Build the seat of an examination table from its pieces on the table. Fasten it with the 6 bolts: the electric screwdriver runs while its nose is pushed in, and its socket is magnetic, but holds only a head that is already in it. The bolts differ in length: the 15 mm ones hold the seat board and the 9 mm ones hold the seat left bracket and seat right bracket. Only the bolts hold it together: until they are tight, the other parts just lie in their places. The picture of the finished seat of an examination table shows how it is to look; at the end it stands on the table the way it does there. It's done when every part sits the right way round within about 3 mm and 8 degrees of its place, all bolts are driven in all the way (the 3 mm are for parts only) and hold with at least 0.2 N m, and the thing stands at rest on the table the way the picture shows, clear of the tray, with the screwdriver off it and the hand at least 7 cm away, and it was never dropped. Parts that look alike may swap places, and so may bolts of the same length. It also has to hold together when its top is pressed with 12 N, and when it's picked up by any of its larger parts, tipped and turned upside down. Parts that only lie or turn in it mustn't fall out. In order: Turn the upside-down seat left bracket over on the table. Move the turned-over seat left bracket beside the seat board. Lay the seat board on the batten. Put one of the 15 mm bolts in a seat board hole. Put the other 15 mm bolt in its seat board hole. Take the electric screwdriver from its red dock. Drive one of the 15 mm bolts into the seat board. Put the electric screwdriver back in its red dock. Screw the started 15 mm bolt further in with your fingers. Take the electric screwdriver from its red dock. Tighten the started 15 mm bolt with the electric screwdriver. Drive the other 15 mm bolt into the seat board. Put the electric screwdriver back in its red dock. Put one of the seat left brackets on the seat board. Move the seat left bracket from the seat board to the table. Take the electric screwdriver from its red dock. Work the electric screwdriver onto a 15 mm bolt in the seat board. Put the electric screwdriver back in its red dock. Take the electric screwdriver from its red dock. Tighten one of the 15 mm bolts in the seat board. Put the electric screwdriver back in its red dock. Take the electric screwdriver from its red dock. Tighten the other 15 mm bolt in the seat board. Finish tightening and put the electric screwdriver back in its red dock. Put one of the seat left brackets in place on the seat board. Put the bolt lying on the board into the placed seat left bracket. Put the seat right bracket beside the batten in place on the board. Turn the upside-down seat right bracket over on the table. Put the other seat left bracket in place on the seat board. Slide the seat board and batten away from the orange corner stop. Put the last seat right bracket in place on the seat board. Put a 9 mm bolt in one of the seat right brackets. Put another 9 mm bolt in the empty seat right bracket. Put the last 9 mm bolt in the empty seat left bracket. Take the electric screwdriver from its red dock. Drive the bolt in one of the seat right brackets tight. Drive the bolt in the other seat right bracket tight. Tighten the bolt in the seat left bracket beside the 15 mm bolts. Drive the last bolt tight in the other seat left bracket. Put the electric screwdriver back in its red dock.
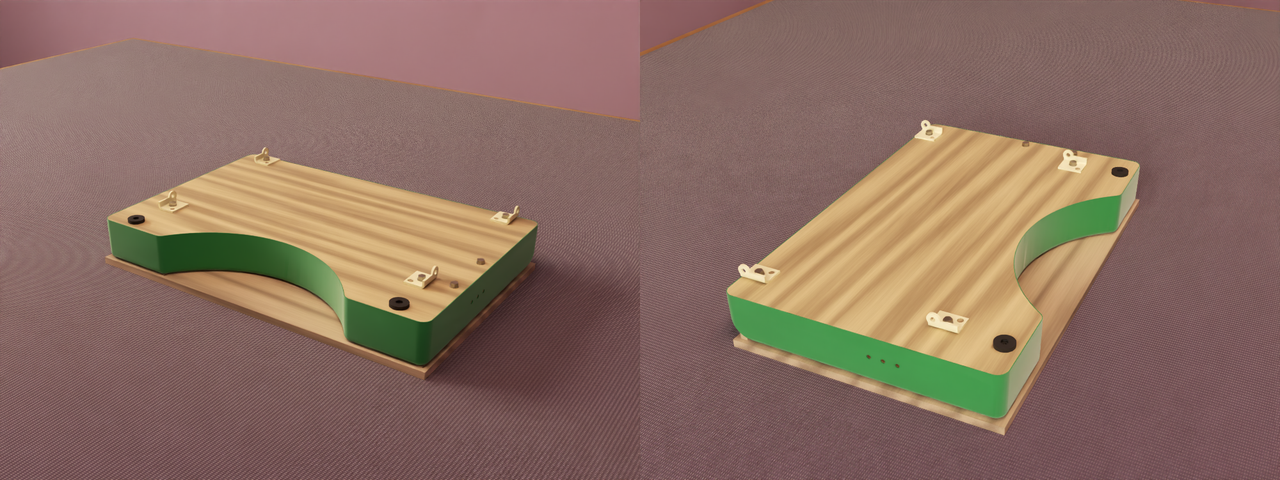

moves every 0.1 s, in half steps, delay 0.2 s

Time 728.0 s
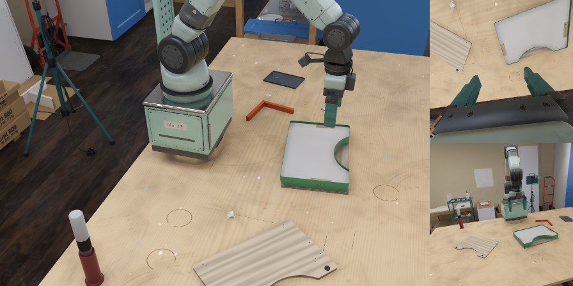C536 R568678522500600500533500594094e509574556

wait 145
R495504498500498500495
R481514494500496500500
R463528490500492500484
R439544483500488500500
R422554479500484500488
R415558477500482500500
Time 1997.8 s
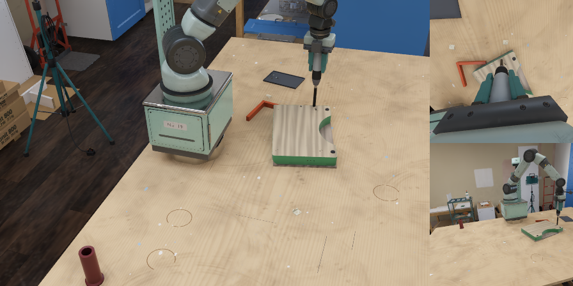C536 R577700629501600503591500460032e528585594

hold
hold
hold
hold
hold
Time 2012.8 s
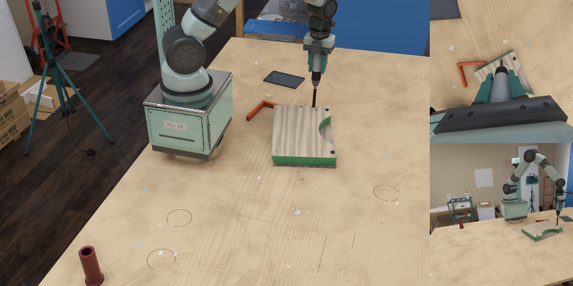C536 R577701629501600503591500458032e528585595

hold
hold
hold
hold
hold
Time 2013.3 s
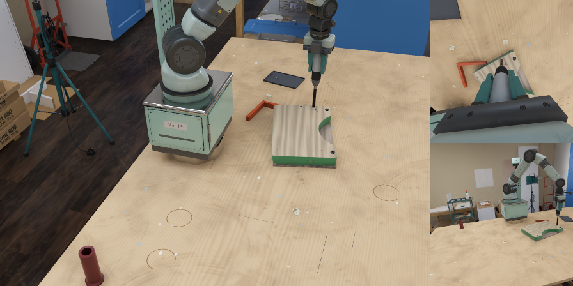C536 R577701629501600503591500458032e528585595

hold
hold
hold
hold
hold
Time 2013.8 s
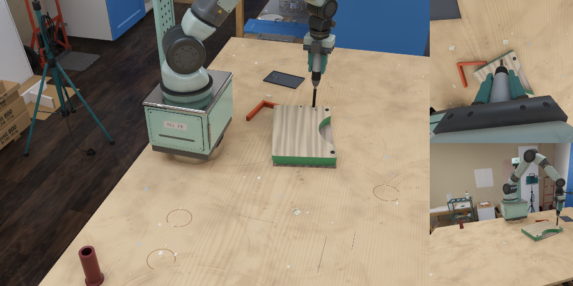C536 R577701629501600503591500458032e528585595

hold
hold
hold
hold
hold
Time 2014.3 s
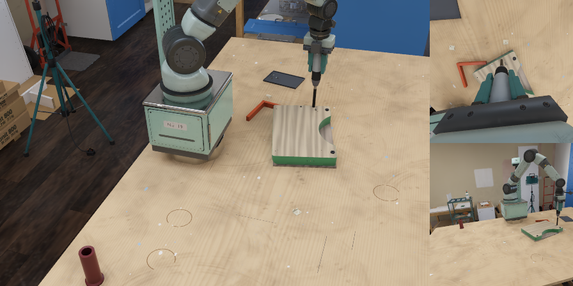C536 R577701629501600503591500458032e528585595

R500506500
hold
R500506500
hold
hold
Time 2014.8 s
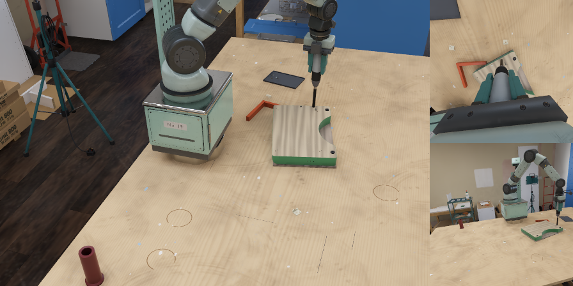C536 R577702629501600503591500458032e528585595

hold
hold
hold
hold
hold
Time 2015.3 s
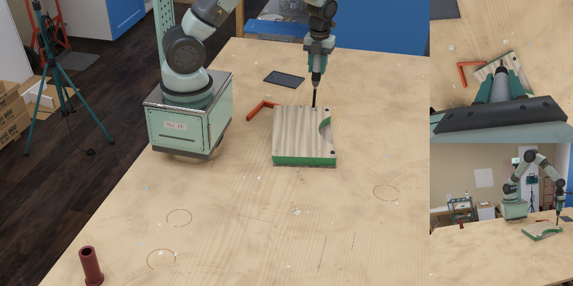C536 R577702629501600503591500458032e528585595

hold
hold
hold
hold
R500504500
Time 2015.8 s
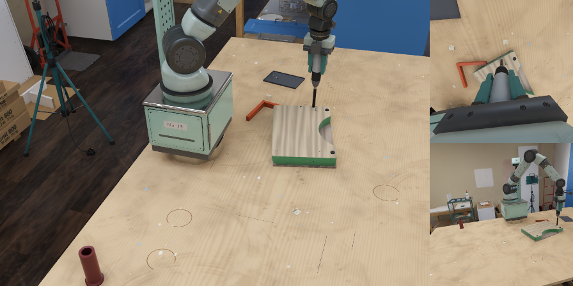C536 R577702629501600503591500458032e528585595

hold
hold
hold
hold
hold
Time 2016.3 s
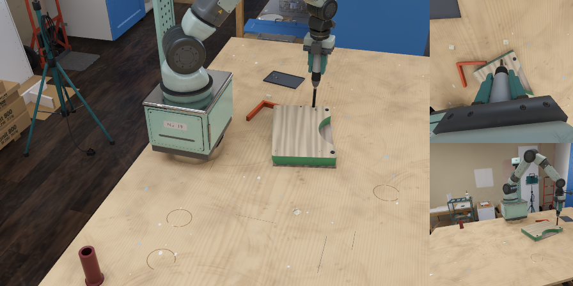C536 R577702629501600503591500459032e529585595

hold
hold
hold
hold
R500502500
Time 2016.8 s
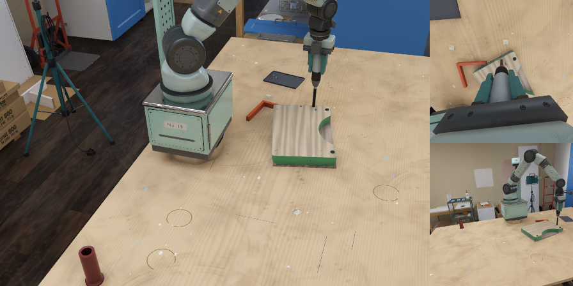C536 R577702629501600503591500458032e528585595

R502498499
hold
hold
hold
hold
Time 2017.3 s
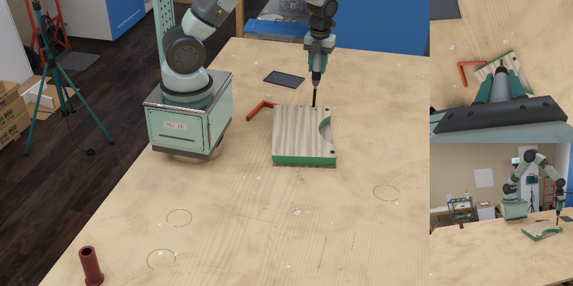C536 R577701629501600503591501458032e528585595

hold
hold
hold
hold
hold
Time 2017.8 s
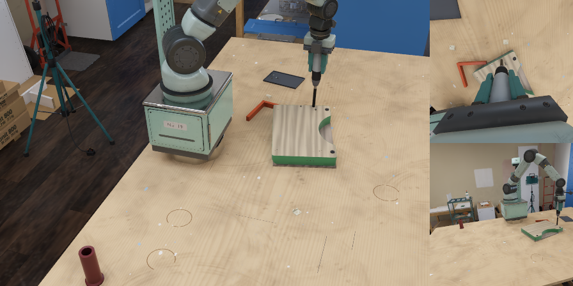C536 R577701629501600503591501458032e528585595

hold
hold
hold
hold
hold
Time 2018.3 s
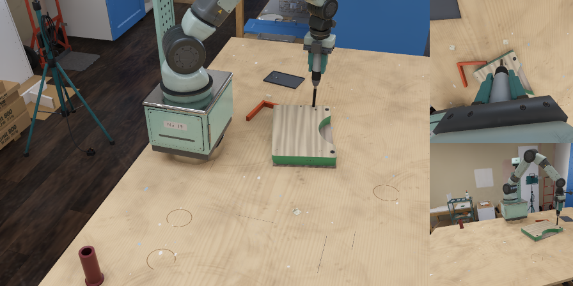C536 R577701629501600503591501458032e528585595

hold
hold
hold
hold
hold
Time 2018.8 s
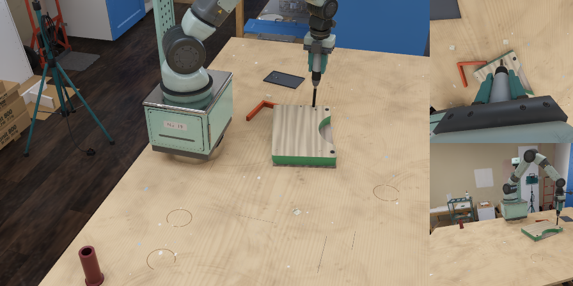C536 R577701629501600503591501458032e528585595

hold
hold
hold
hold
hold
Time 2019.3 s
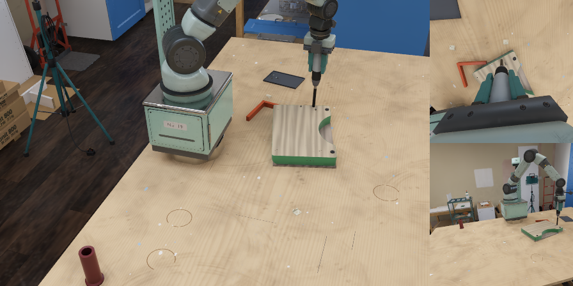C536 R577701629501600503591501458032e528585595

hold
hold
hold
hold
hold
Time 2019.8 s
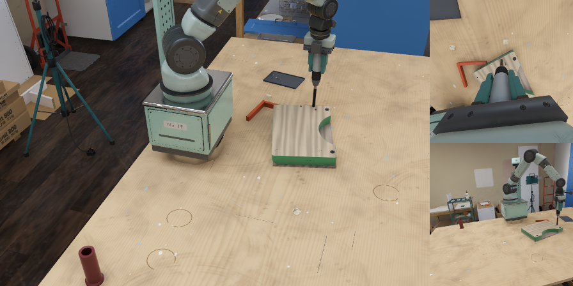C536 R577701629501600503591501458032e528585595

hold
hold
hold
hold
hold
